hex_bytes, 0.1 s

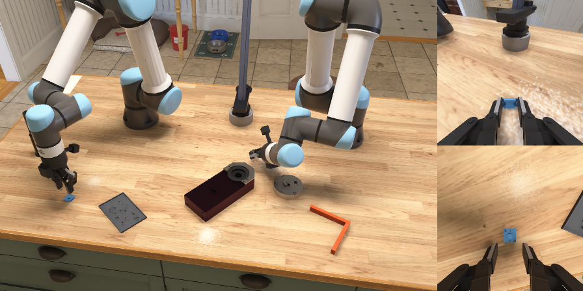R -518 956 959, 0 100 0, 89 0 -46, 41. L 145 998 1174, -26 58 77, 95 0 32, 26. Camera 1025, -1 64 77, 100 1 0

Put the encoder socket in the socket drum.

800800800800800800842800800800800800800B2D
